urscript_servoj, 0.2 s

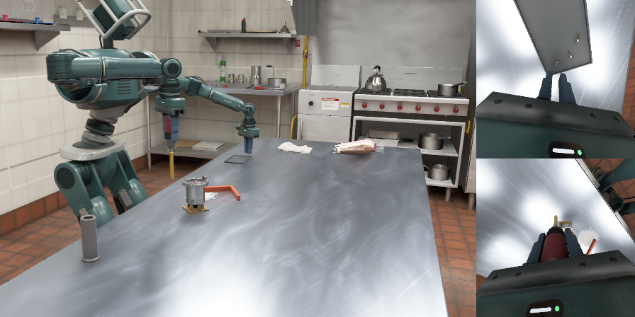R joints 109 61 -104 107 -81 90 -11, 436 -295 272, 0 -1 -100, -83 56 0, 36. L joints 45 71 -63 60 -94 69 -135, 410 600 34, 0 -1 -100, -85 52 -1, 14. Torso joints 415. Base. Camera 1095 -1598 553, -31 92 -24, 95 32 1
servoj([1.9003, 1.0685, -1.8217, 1.8702, -1.4109, 1.5660, -0.1920]) # right
rq_move(172) # right
servoj([0.7769, 1.2340, -1.0941, 1.0437, -1.6384, 1.2076, -2.3590]) # left
rq_move(223) # left
set_torso([0.415])
set_base([0.000, 0.000, 0.0000])

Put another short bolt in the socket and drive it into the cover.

servoj([1.8987, 0.9600, -1.8187, 1.8591, -1.3889, 1.5413, -0.5625]) # right
rq_move(255) # right
servoj([0.7791, 1.2396, -1.0929, 1.0512, -1.6379, 1.2117, -2.3564]) # left
set_torso([0.413])
